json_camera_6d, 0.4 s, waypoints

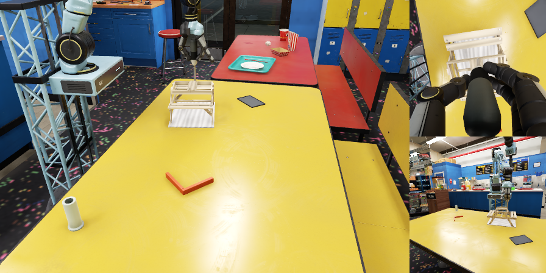R -59 -401 1591, 3 87 50, 97 9 -21, 24, tips 0 -22 175, 30 18 177, 0 25 177, -30 105 172. Base. Camera 729, -1 -87 -49
{"arm": {"position": [-0.059, -0.401, 1.591], "rotation": [0.227, -0.492, 0.841, 0.973, 0.086, -0.213], "gripper": 0.024, "thumb": [0.000, -0.022, 0.175], "index": [0.030, 0.018, 0.177], "middle": [0.000, 0.025, 0.177], "ring": [-0.030, 0.105, 0.172]}, "base": [0.000, 0.000, 0.000]}

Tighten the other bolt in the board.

{"arm": {"position": [-0.060, -0.402, 1.590], "rotation": [0.227, -0.490, 0.842, 0.973, 0.087, -0.212], "gripper": 0.009, "thumb": [0.000, 0.000, 0.166], "index": [0.030, -0.001, 0.169], "middle": [0.000, 0.004, 0.170], "ring": [-0.030, 0.108, 0.170]}, "base": [0.000, 0.000, 0.000]}
